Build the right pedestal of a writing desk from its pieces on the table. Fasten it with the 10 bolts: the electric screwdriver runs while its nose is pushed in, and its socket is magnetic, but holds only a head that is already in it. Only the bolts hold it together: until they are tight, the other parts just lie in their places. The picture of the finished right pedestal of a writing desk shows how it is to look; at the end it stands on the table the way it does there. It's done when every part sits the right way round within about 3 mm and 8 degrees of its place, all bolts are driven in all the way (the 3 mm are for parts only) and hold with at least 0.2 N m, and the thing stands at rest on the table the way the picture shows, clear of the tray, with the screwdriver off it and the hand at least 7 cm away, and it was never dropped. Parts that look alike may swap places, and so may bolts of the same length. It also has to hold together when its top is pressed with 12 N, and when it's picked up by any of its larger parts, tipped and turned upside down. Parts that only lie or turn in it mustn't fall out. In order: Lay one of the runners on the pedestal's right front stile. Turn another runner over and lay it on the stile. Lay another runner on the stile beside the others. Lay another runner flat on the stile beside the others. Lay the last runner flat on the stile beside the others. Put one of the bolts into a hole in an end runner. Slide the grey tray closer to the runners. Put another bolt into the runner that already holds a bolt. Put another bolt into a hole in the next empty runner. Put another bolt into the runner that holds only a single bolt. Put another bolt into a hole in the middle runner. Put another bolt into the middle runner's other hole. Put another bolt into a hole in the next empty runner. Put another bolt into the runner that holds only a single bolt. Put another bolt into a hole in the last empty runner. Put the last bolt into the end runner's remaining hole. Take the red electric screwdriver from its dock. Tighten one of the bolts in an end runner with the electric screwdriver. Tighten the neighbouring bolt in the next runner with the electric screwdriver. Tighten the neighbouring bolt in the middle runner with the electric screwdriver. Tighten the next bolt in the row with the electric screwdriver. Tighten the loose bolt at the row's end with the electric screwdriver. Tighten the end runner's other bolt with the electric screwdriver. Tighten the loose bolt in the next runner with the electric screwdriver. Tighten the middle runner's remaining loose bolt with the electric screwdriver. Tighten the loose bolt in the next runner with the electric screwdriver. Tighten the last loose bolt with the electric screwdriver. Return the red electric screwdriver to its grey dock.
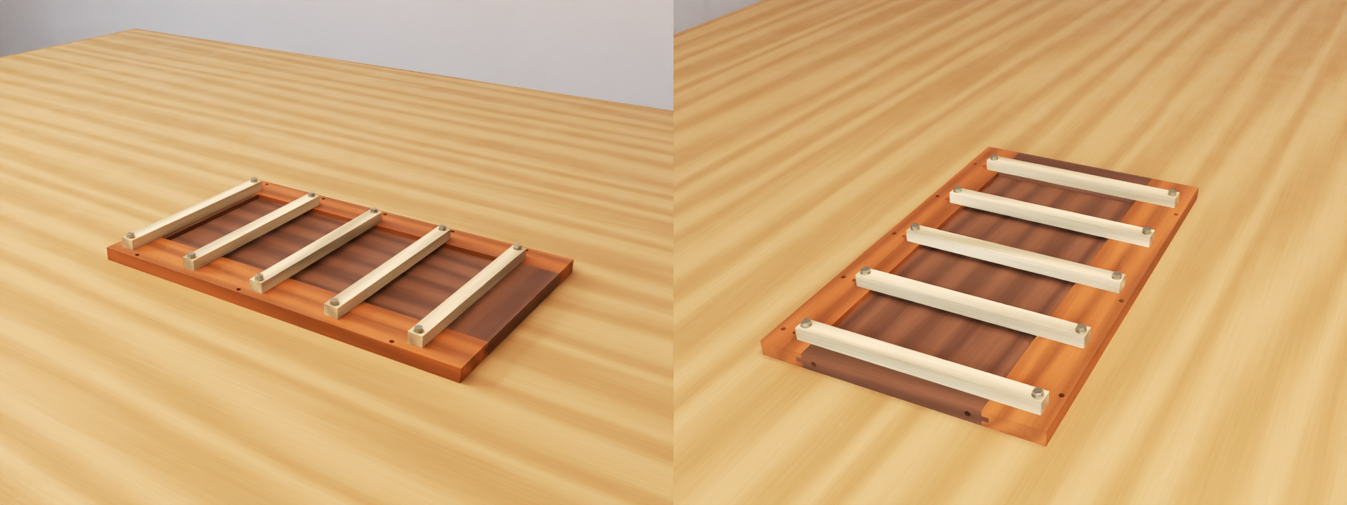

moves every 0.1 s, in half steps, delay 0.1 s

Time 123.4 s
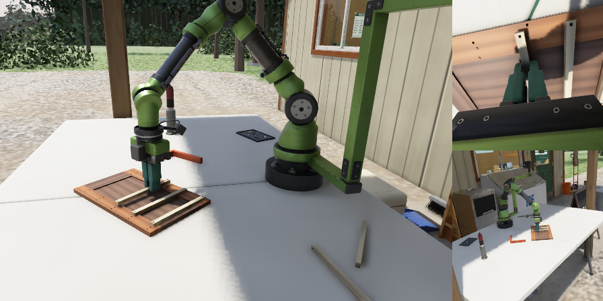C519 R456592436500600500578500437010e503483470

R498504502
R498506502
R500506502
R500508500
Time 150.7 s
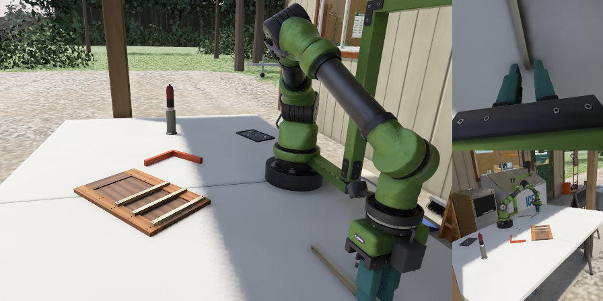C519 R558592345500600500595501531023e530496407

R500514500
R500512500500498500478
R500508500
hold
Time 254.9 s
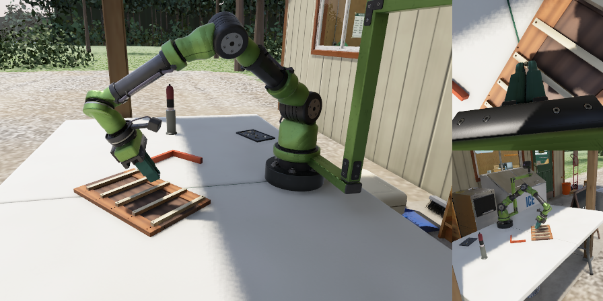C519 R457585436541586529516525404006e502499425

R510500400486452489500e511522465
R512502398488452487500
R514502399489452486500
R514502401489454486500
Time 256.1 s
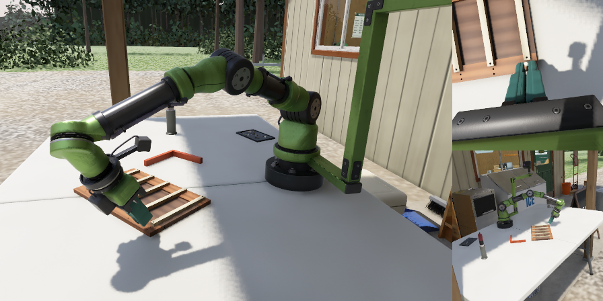C519 R462588392533585541578500437006e503515411

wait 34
R502500502
R507502507
R510502510
R510502512
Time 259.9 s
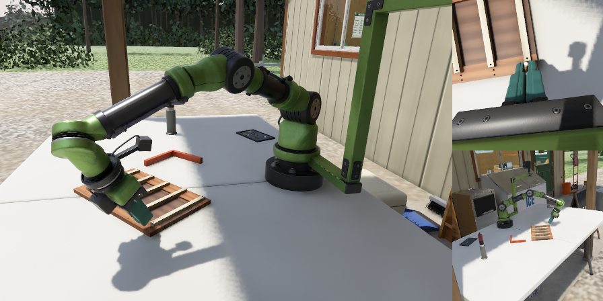C519 R462588393533585541578500437006e504514412

R508504510
hold
R502504500
hold
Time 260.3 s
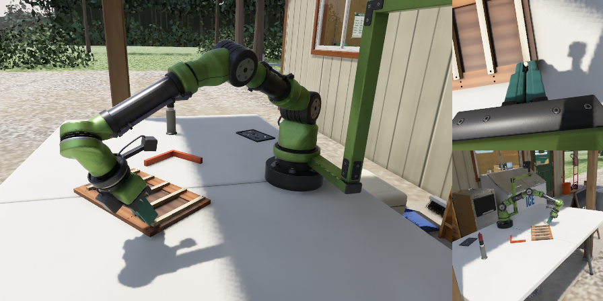C519 R464588395533585541578500437006e505511412

hold
hold
hold
Re493500505
hold
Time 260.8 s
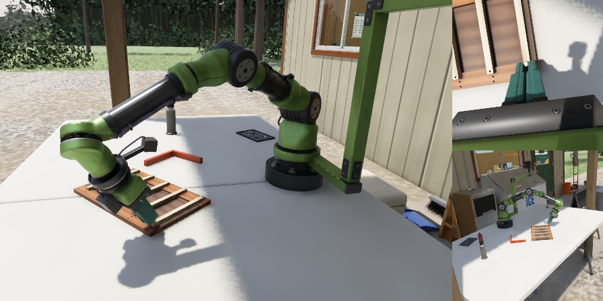C519 R464589395533585541578500437006e505512412

hold
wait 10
R498500500502500498500
R498502500505502497500
R498504502505502495500
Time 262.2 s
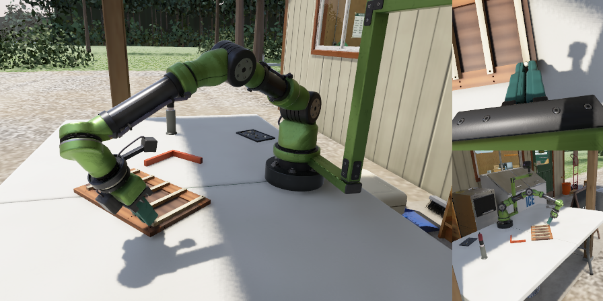C519 R464589395533585542578500437006e504512412

R500502500505502497500
R500502500502500498500
R500502500
R500504500
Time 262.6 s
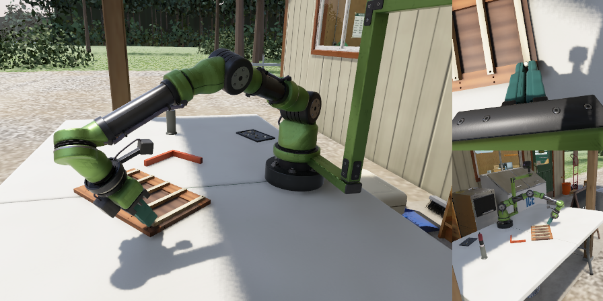C519 R463589395536582544577500436006e503516412

hold
R500502500
R500502500
R500504500
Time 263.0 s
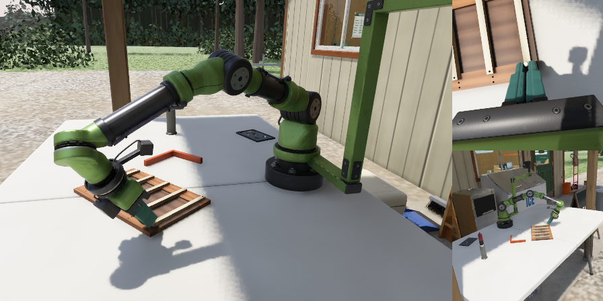C519 R463590395536582544577500437006e503516412

R500504500
R500506500
hold
R500500500
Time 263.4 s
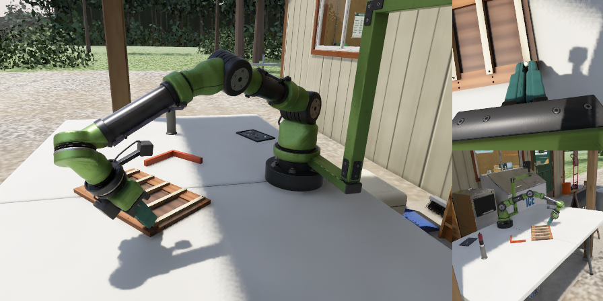C519 R463590395536582544577500437006e503516412

hold
hold
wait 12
R500498500
R500496500
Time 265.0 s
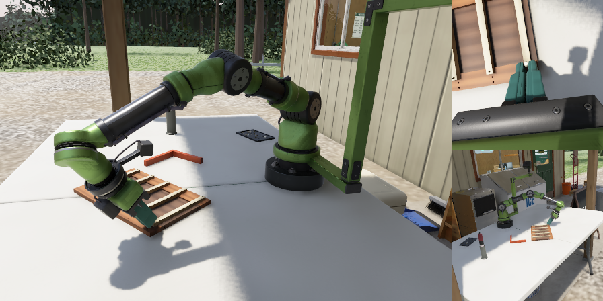C519 R463590395536582544577500437006e503516412

R500496500
hold
hold
hold
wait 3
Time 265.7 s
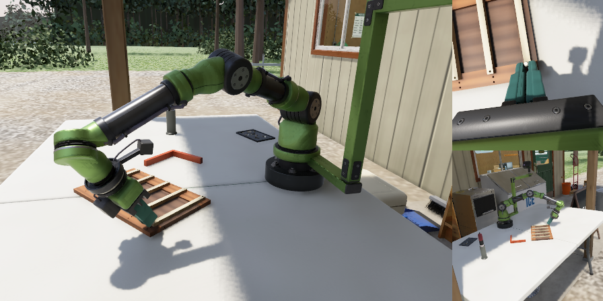C519 R463589395536582544577500437006e503516412

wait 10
R500500500498498502500
R500500500497496504500
R502500498497494504500
R502500498495494503500
hold
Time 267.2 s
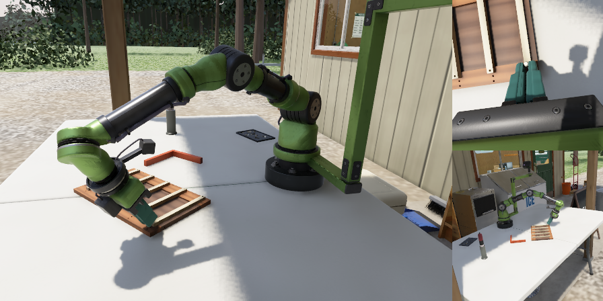C519 R464589395533584543579500439006e504513412

R500502500
R500504500
R500504500
R500504500
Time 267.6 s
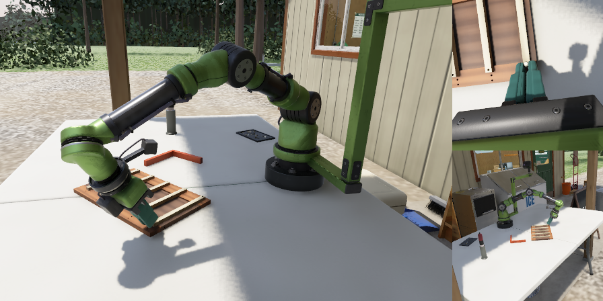C519 R464590395532585542580500440006e504512412

hold
R500502502
R500502502
R500504500
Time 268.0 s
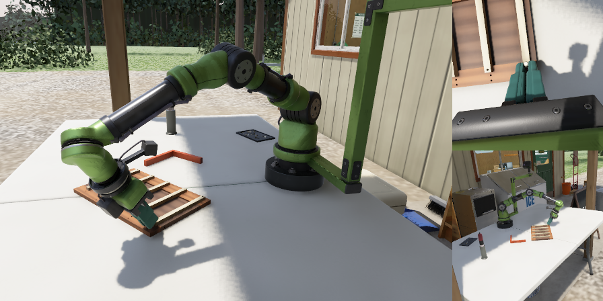C519 R464590395532585542580500440006e504513412

R500504500
R500504500
hold
hold
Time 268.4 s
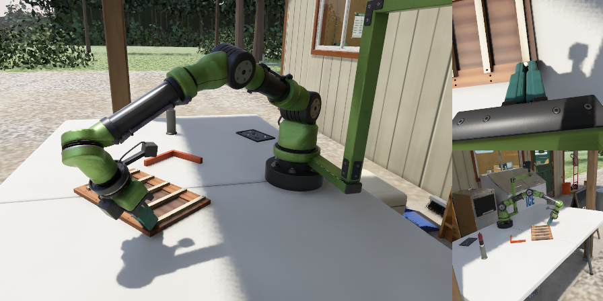C519 R464591395532585542580500440006e504513412

hold
Re487496514
hold
hold
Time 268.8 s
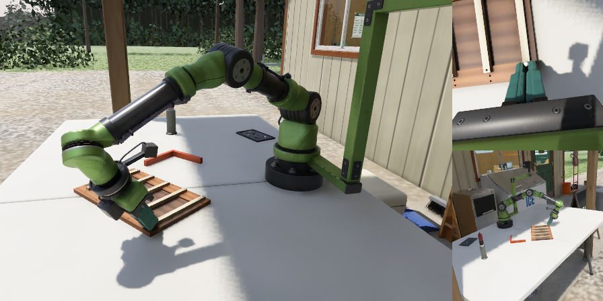C519 R464591395532585542580500440006e503513413

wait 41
R500500500500500500514
R500500500500500500507
hold
hold
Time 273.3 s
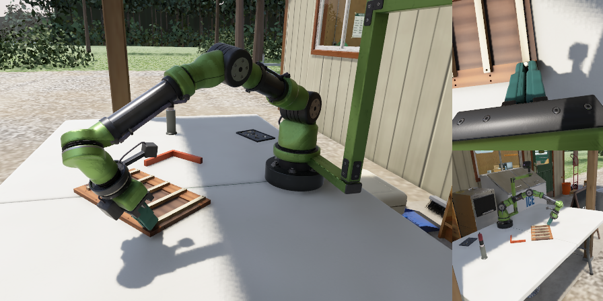C519 R464591395532585542580500440006e503512414

hold
R500496500
R500490500
R500480502
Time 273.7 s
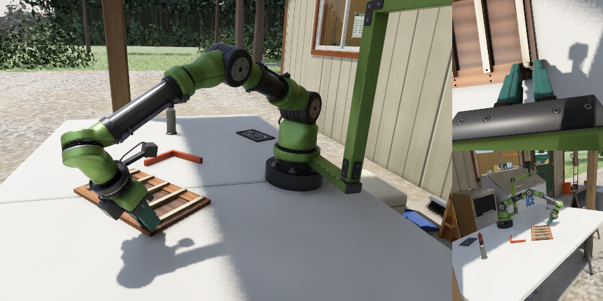C519 R464591395532585542580500440020e503512414

R499472506500502500492
R498472522500506502500
R495478544497510504500
R495488568497514504500
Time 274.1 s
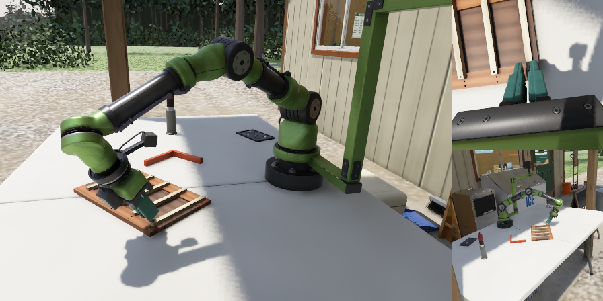C519 R464586397532585542579500438011e504508416

R493496586497518505500
R491500596495522505500
R488498602495524505500
R488498604495526505500
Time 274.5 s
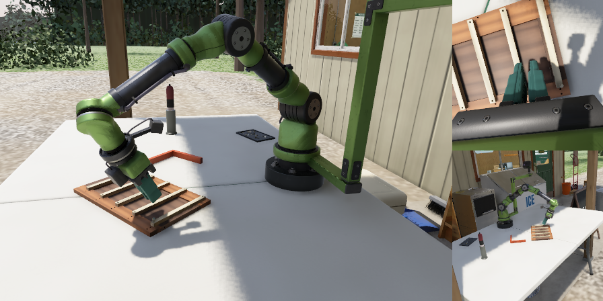C519 R462585414534587535570501429011e504497425

R490500604495524505500
R494500605497524505500
R498500604497526505500
R506504605497526505500
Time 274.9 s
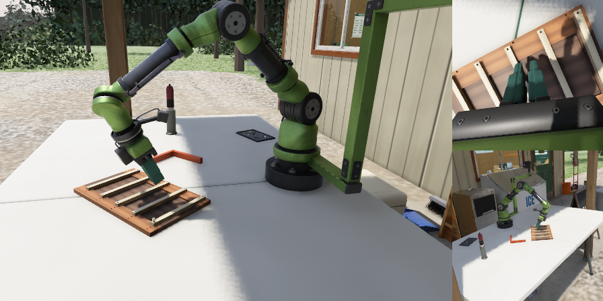C519 R460585437536590525556501417011e503490436

R512506604496526507500
R519506602498528508500
R521506600498528508500
R521504600498528508500
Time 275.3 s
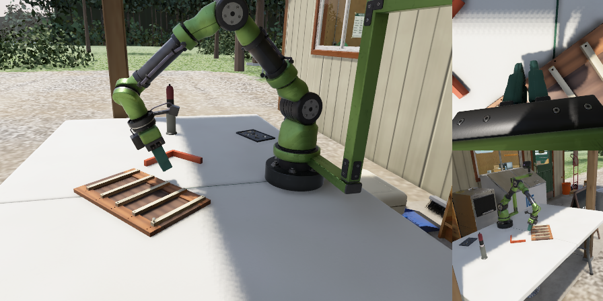C519 R462586459535592515538501407011e504485447

R523504600496528507500
R525502601498530508500e502490539
R529502602498530508500
R535502599500528508500
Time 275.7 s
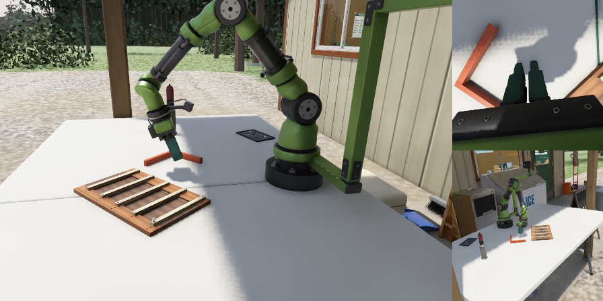C519 R467587480532594506517500401011e505482457

R542502598500530508500
R545504594500530508500
R545504594500530508500
R545504592502530509500
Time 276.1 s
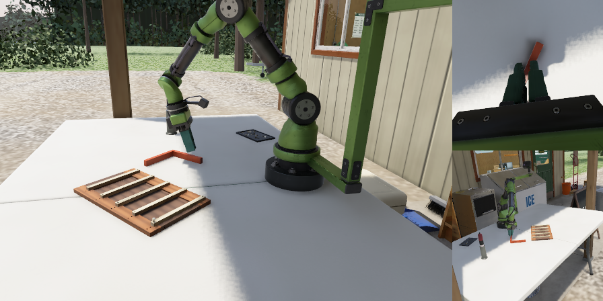C519 R476587501527596499494500400011e506480466

R547502593502530509500
R550504589503528507500
R552506588503528507500
R554506586505528507500
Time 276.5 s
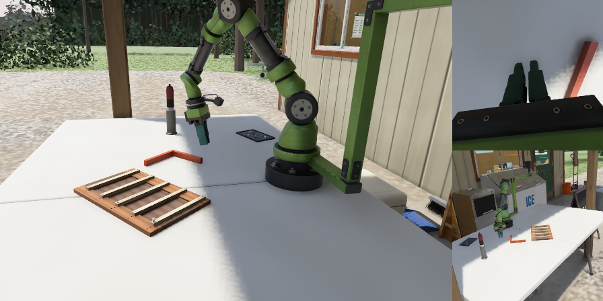C519 R486588521520598494472500404011e508480477

R556504587505528507500
R558500589505528507500
R558500589503528507500
R563502584503526507500
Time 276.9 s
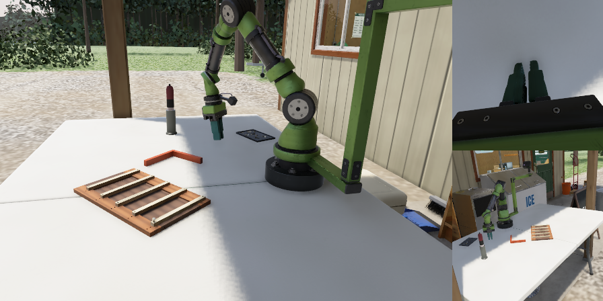C519 R498589540514599493453501412011e510482488

R570504577505524507500
R580506569507524505500
R585506564507524505500e520512543
R586506562505524505500
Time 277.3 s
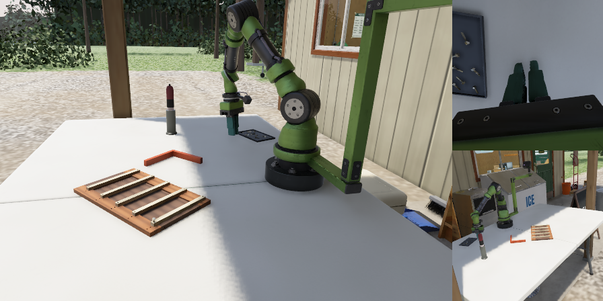C519 R513590557508600494437500422011e514484499

R583504563505524505500e505530546
R581504563505524505500e491540545
R579504563505522503500e491546545
R571506555505520503500e495546544
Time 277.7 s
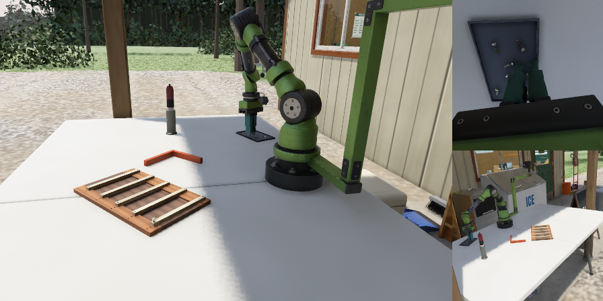C519 R531591570503600497424500435011e515490509

R557506544504516503500e497544538
R535506527502510502500e495534526
R520506514
R507504505502502500500
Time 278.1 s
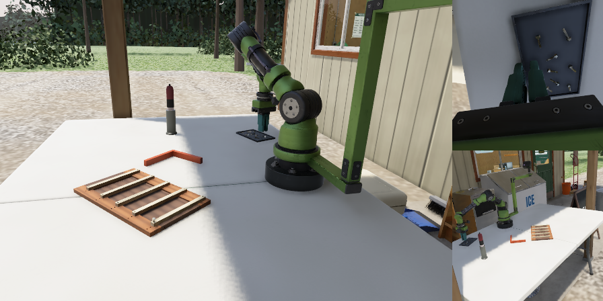C519 R543592580500600499417499445011e514499518

hold
hold
hold
hold
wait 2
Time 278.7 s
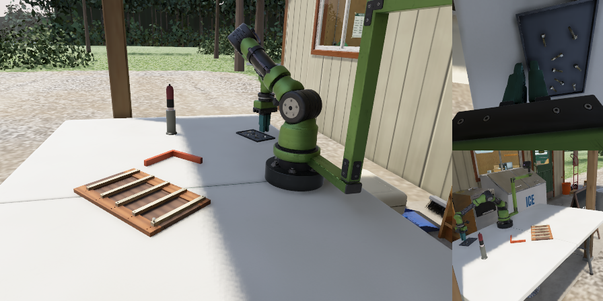C519 R544593580500600499416500445011e515500518

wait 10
R500502500
R498504500
R498506500
R498508500
R500508500
